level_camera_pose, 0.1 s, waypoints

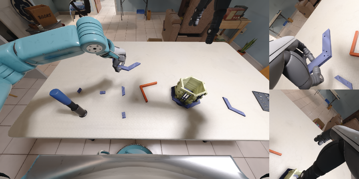R 197 116 301, 0 100 0, 0 0 100, 96, tips 15 -12 123, 21 106 124, 4 106 125. L -70 316 354, 0 100 -1, -33 -1 -94, 7, tips 18 -32 107, 18 -62 108, 7 -45 63. Base. Head 0 55. Camera 525, 0 82 57, 100 0 0
R549529325500600500500500600096t500500500i500500500m500500500 L483579338500600499467499406007t500500500i500500500m500500500 B500500500 E500500

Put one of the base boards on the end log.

L497579340501600500442500419000t500495498i500503498m500500501 E501499
